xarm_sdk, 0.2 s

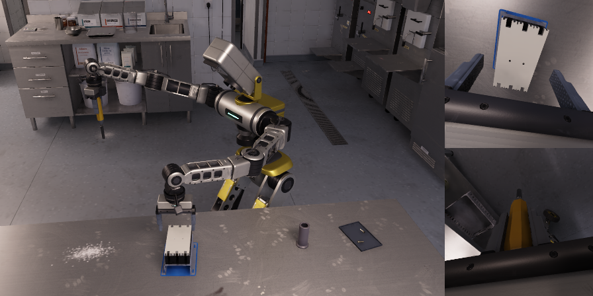R 534 -476 1070, 0 -1 -100, -78 -63 0, 28. L 600 308 930, 0 0 -100, 80 -59 0, 100. Base. Camera 1147 1291 1864, -52 -70 -49, -80 60 0
right.set_servo_cartesian([534.3, -475.6, 1070.2, 179.8, -0.4, -51.0])
right.set_gripper_position(214)
left.set_servo_cartesian([600.2, 308.0, 930.0, -179.9, -0.2, 53.5])
left.set_gripper_position(774)
base.move(0.0, 0.0, 0.0)

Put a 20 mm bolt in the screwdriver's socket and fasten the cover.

right.set_servo_cartesian([535.2, -473.8, 1071.2, 179.8, -0.4, -50.9])
right.set_gripper_position(0)
left.set_servo_cartesian([598.8, 309.8, 930.0, -179.9, -0.2, 53.5])
left.set_gripper_position(778)
base.move(0.0, 0.0, 0.2)
